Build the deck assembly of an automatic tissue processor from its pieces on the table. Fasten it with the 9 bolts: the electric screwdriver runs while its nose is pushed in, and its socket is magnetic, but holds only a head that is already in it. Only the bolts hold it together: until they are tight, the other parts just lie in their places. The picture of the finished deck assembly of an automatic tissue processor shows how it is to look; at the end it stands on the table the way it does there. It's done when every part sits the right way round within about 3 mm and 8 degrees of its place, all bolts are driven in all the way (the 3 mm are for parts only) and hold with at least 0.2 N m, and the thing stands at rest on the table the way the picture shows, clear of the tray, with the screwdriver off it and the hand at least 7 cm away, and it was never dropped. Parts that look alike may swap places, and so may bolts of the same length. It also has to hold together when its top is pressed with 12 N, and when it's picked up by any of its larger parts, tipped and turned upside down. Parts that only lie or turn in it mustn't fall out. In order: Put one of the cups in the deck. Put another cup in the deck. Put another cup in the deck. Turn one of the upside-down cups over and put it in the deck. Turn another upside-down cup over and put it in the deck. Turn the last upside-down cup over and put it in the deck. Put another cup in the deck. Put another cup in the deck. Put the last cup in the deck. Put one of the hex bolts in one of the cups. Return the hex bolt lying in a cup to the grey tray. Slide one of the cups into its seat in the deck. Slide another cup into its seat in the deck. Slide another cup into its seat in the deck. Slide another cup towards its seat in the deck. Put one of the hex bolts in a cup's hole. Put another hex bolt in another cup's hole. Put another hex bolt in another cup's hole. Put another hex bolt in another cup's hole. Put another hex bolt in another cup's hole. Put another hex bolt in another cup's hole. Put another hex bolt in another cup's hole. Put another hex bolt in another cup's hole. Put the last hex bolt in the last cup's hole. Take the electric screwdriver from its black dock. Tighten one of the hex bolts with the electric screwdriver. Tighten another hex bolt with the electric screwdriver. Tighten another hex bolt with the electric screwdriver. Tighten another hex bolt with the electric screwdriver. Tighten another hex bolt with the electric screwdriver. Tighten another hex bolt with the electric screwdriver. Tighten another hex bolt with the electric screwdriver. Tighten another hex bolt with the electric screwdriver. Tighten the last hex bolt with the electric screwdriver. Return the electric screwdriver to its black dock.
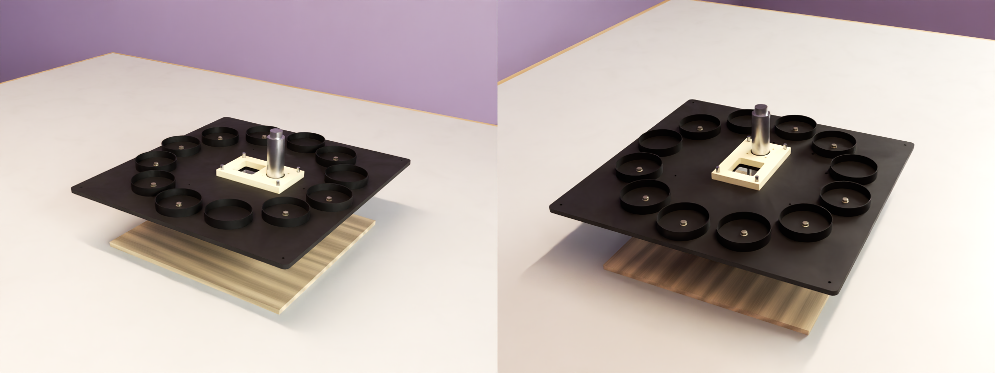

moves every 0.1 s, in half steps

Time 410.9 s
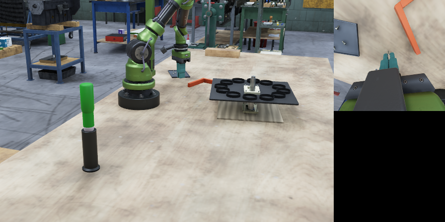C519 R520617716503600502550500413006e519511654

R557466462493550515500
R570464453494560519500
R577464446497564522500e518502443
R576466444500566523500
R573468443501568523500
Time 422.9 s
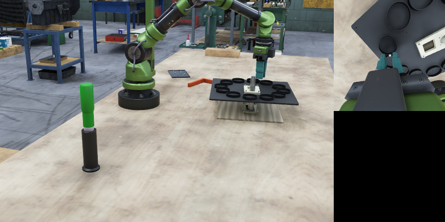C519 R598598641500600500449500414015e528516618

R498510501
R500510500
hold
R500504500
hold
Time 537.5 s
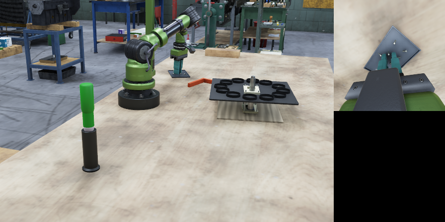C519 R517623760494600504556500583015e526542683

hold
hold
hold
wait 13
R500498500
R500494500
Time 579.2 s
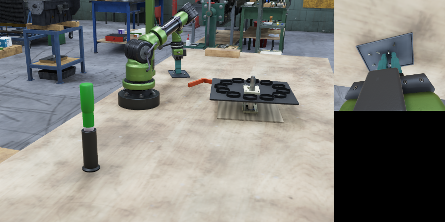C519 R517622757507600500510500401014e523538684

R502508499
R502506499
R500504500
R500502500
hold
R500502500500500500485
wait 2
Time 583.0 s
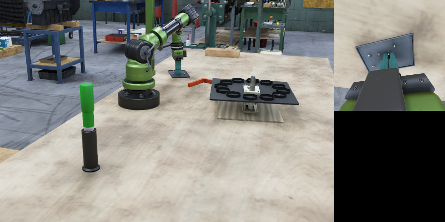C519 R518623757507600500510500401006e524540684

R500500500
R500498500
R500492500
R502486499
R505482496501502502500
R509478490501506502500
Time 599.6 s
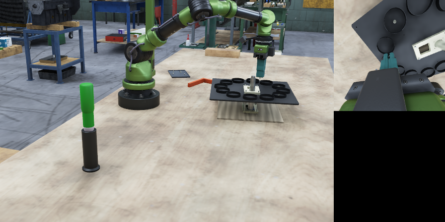C519 R597596639500600500456500410004e530525602

R487450456500454500500
R479444438500436500500e460476469
R473444427500420500500
R473452421498410501500
R471464417498406501500e455486467
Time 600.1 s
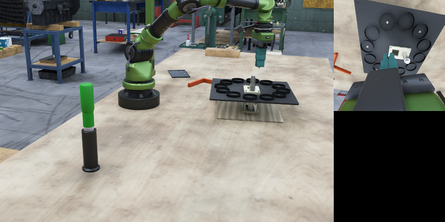C519 R591580620500600500527500404004e518519595

R469478416498404501500
R466494412500402500500
R461506412500402500500e452504457
R463522416498406501500
R466538421498412501500
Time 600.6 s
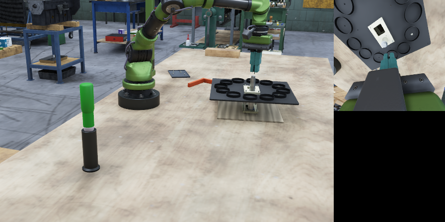C519 R581582596500600500592500462004e505518583

R474552437498430501500e473526458
R481562456500450500500
R490558476500470500500
R496546489500488500500
R499530496
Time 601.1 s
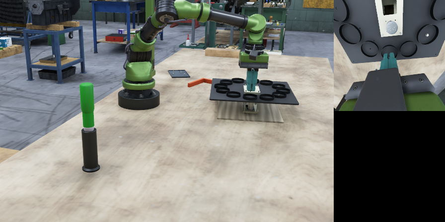C519 R577596587500600500600500494004e501525575

R498518501500500500500
R500510500
R500506500
hold
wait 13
R500502500
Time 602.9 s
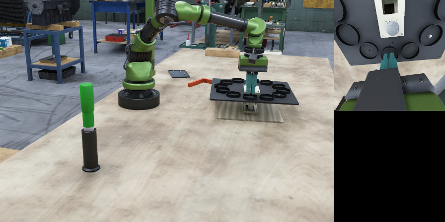C519 R577598588500600500600500494004e502526575

R500506500
R500508500
R500508500
R500506500
R500504500
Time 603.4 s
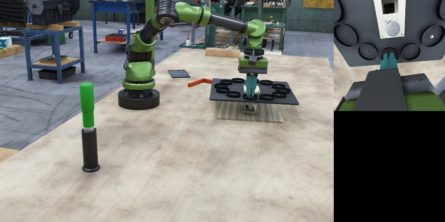C519 R577600588500600500600500494004e502527574

hold
R498502501
hold
R499500498
R501502497
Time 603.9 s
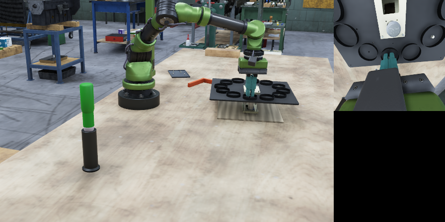C519 R577600588500600500600500495004e502527574

R504502499
R504502501
R503502503
R499502503
hold
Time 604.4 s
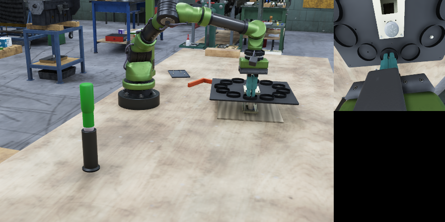C519 R577600588500600500600500494004e502527574

R498502501
R499502498
hold
R499500498
R499500498
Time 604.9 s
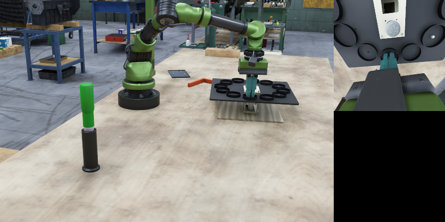C519 R577601587500600500600500494004e502527574

R499500496
R499500496
hold
R499502498
hold
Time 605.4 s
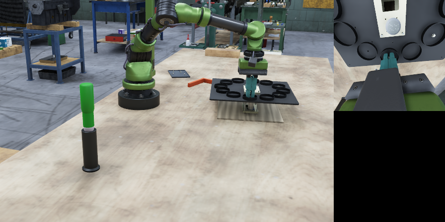C519 R577601587500600500600500494004e502527574

R500504500
R501502502
hold
R499500503
R498500501
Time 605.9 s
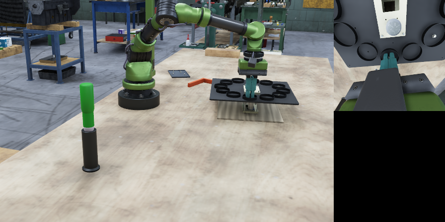C519 R577601587500600500600500494004e502527574

R499500498
hold
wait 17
R503500501
hold
hold
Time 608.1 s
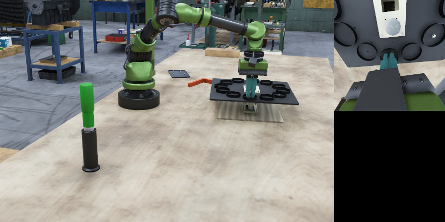C519 R577601587500600500600500494004e502527574

hold
hold
hold
hold
R499500498
Re501506496
hold
R500502500
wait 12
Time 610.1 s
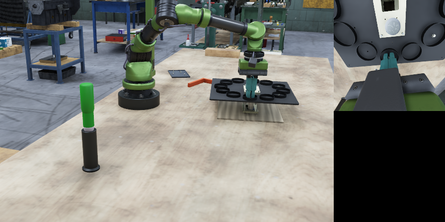C519 R577601587500600500600500494004e502528573

hold
hold
R498500501
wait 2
R499500503
hold
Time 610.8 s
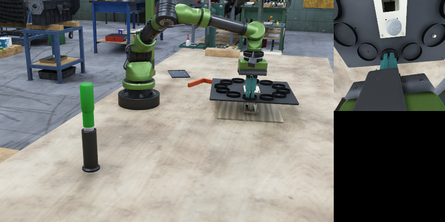C519 R576601587500600500600500494004e502528573

hold
hold
R499500498
hold
R502500499
hold
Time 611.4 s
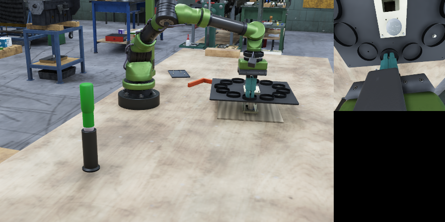C519 R577601587500600500600500494004e502528573

R501500502
hold
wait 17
R502498499
R501500497
R501500497
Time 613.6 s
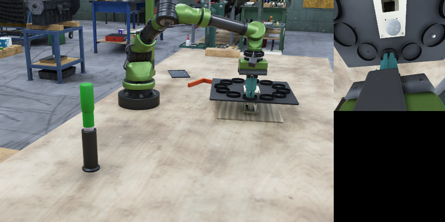C519 R577601587500600500600500494004e502528573

R501500497
hold
R501502502
R499502503
hold
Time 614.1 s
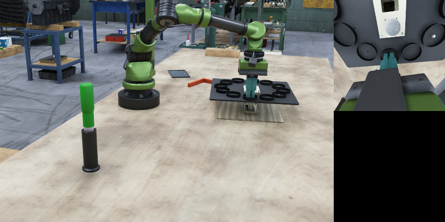C519 R577601587500600500600500494004e502528574

hold
R497500499
hold
R500500500
R501502502
hold
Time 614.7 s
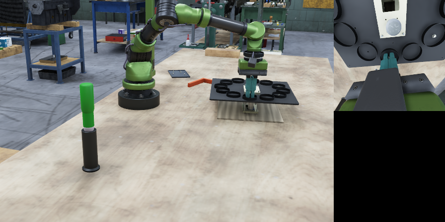C519 R577601587500600500600500494004e502528573

hold
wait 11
R500502500500508500500
R500502500500528500500
R500502500500554500500e502502499
R500502500501580502500
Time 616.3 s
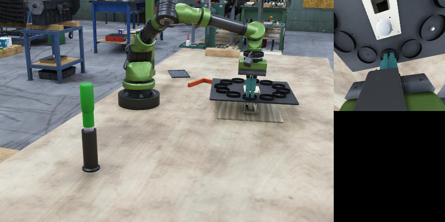C519 R577601587500600499596500473004e502528574

R500502500503596501500
R500502500500602500500e501496504
R500502500500604500500
R500502500500604500500
R500502500500604500500e501496504
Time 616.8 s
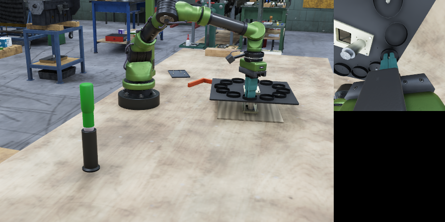C519 R577601587500600500542500409004e502525575

R500502500501604502500
R500502500503604501500
R500502500500604500500e499494504
R500502500500604500500
R500502500500604500500
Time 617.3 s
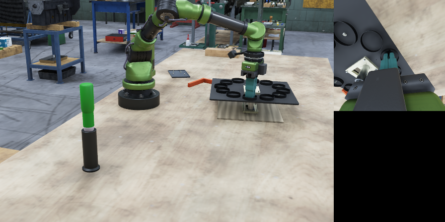C519 R577601587500600500439500421004e502524577

R500502500500602500500e501492508
R500502500500602500500
R500502500500604500500e501492508
R500502500500604500500
R500502500500604500500
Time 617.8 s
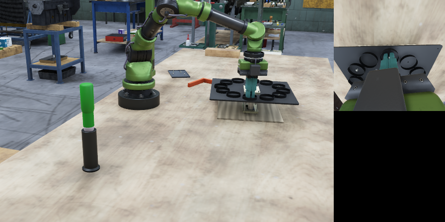C519 R577601587500600500400500498004e503521580

R500502500500604500500e501490510
R498502501500604500500
R498500501500604500500e500488513
R498498501500596500500
R500498500500576500500
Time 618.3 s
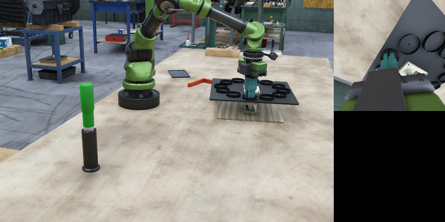C519 R577601587500600500450500586004e503517583

R501496502501550502500
R500496500500524500500e500500500
hold
R500496500500500500500
hold
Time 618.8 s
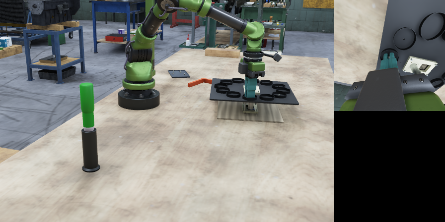C519 R577601587500600500471500596004e503517584

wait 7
R500496500
hold
hold
hold
R500496500
hold
hold
hold
hold
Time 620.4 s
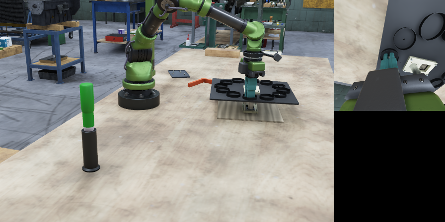C519 R577601587500600500471500596004e503517584

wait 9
R500496500500500500514
R500496500500500500509
hold
hold
hold
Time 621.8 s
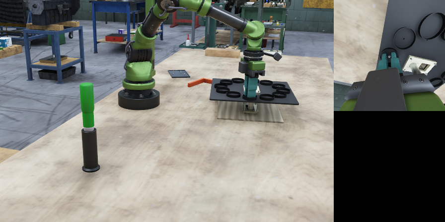C519 R577601587500600500471500596013e503517584

hold
hold
R500498500
R500490500
R501482502
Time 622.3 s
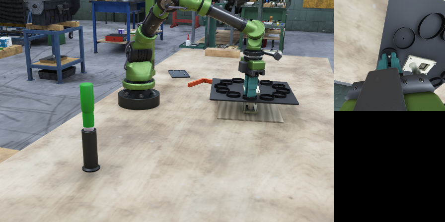C519 R577600587500600500471500596013e503516585

R499474503
R499464503
R499456509500494500510
R499450522500484500500
R499450540500470500500e493484517
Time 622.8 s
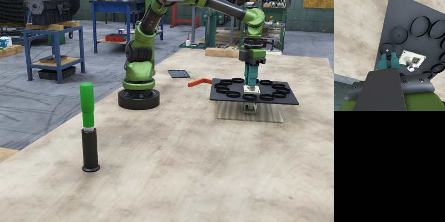C519 R577591589500600500468500595013e501512589

R495456565499454503500
R491466584499444503500
R493474597500438500500e501484523
R491480604500434500500
R490486605499432503500
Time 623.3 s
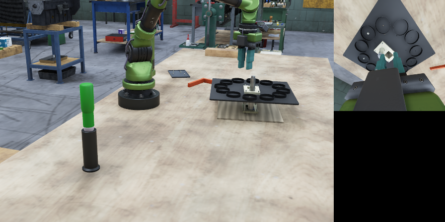C519 R575580610500600499427500568023e500507595

R487490604499432503500e517496519
R484496603500434500500
R482500601500436500500
R480500602500436500500e527504518
R480502602500436500500
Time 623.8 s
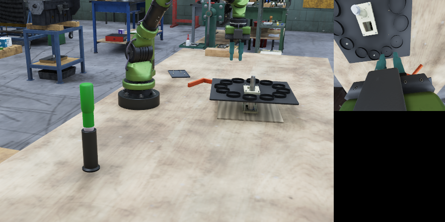C519 R570579642500600498400500504023e506506601

R480506602500436500500
R480508602500436500500e541510528
R477510601500438500500
R475512600500438500500
R474514596500438500500e543516540
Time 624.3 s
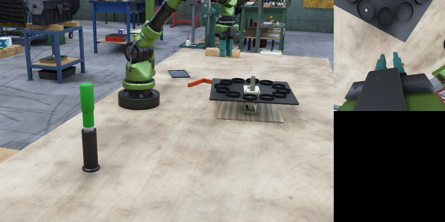C519 R564581670501600497416500446023e517509611

R470516597500438500500
R469518600499438498500
R467520600501438497500e541522558
R463524602502440499500
R460526600502440499500
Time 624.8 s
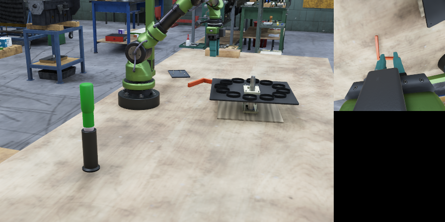C519 R555587698503600498461499408023e528515626

R458526595502440499500
R457528591500440500500e526530569
R457528591501440497500
R457530589501440497500
R457534584502440499500
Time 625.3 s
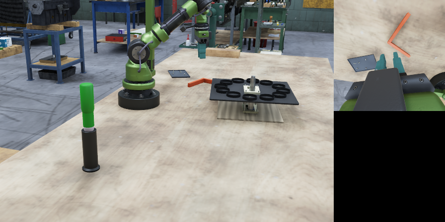C519 R543595723505600500519499402023e534522647

R455536583502442499500e508540571
R454538581502442499500
R452540582502442499500
R449544581502442499500
R449548579502444499500
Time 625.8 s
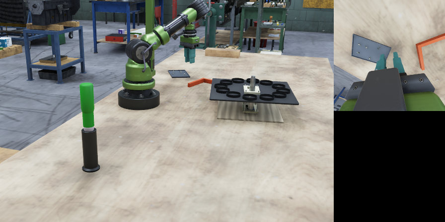C519 R530606746504600503569500427023e533533668

R453552573502448499500e483550567
R460550562504454499500
R470544548504464499500
R481534532502478499500
R490524514500490500500
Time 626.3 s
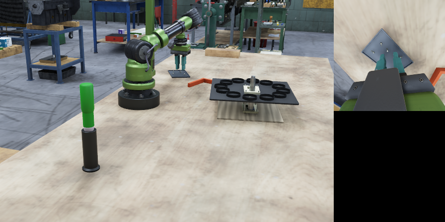C519 R520618761503600506591500458023e528544682

R497514503
hold
hold
R500500500
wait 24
R500500500500498500491
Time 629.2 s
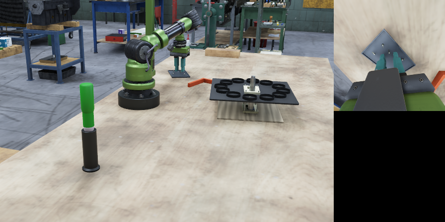C519 R520620761503600506591500459023e528545683

R500504500
R500508500
R500510500
R500510500
R500508500
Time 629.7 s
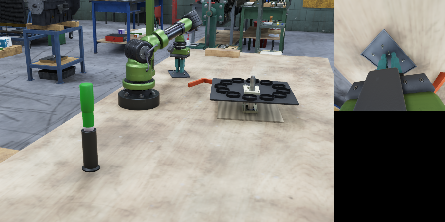C519 R520622761503600506592500460014e528546683

R500506500
hold
R500502500
R500502500500500500485
hold
hold
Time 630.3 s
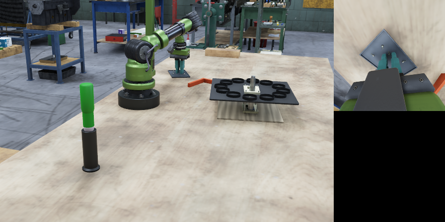C519 R520623761503600506592500460014e528547683

hold
hold
hold
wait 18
R502498499
R502494499
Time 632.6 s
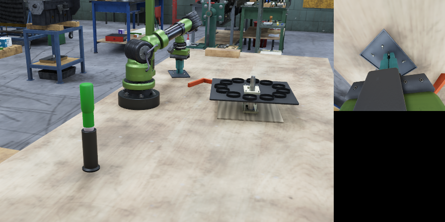C519 R520623761503600506592500460006e528546683

R500488500
R502484499
R506480494498498501500
R514474485496498501500e508492487
R530470471492498503500
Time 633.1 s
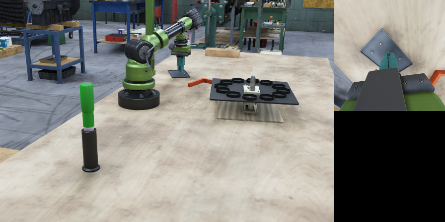C519 R521618760502600505592500461006e529544681

R545470457487498506500
R556470443484496508500
R563470430481494506500
R564470427481496506500
R561472426481496506500e512484468
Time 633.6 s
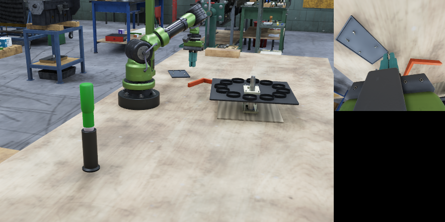C519 R537610743496599490593500464006e533538673

R561474424481494506500
R562476422479494507500
R561476420479496507500
R559476420479496505500
R561478420479494505500
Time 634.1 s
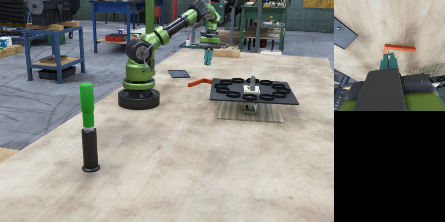C519 R553603722491595472595500469006e534533665

R561480420479494505500e506496485
R561482418480496505500
R558484417480496505500
R556484415479494505500
R554484416479494505500
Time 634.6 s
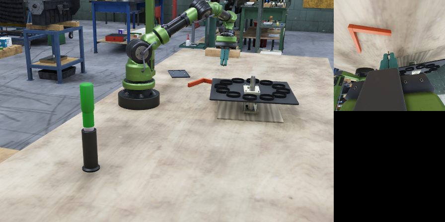C519 R570597699487588454596500473006e535532661

R551484415479494505500
R551486415479494505500
R549490414479494505500
R546492412479494505500
R547494410478496503500
